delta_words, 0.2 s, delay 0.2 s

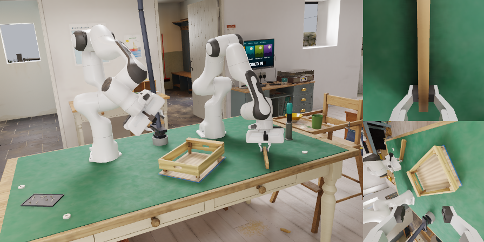R -133 363 1300, 65 70 28, -65 71 -28, 60. L 417 621 1549, -6 95 -30, -98 0 19, 13. Camera 650, -2 27 96, 100 6 0

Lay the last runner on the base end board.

R right 0 tipaway 0 L up 20 near 1 tipaway 0 close 13
